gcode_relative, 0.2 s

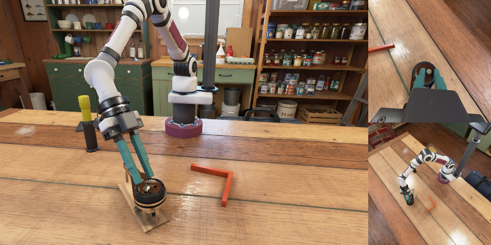R 504 -29 120, 34 46 -82, 82 -57 2, 19. Camera 861 99 395, -92 -10 -38, -12 99 1

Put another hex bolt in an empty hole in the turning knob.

G91 G1 X-9.7 Y-4.5 Z10.7 A0.7 B1.8 C-3.3 S19.5
